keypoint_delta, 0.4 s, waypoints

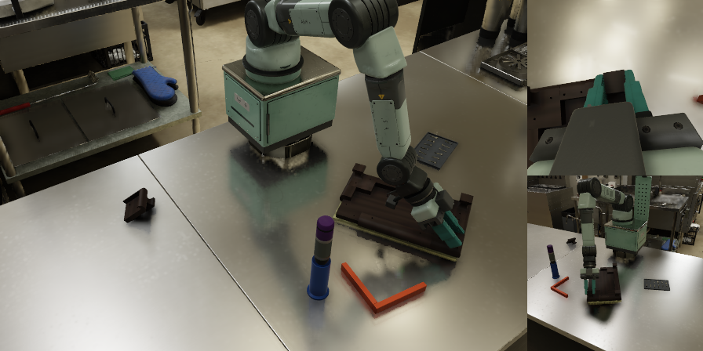R 429 823 748, 64 70 -31, -43 -1 -90, 28. Camera 882, 0 65 76, 100 0 0

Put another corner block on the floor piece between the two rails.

R499500501506502516493502489
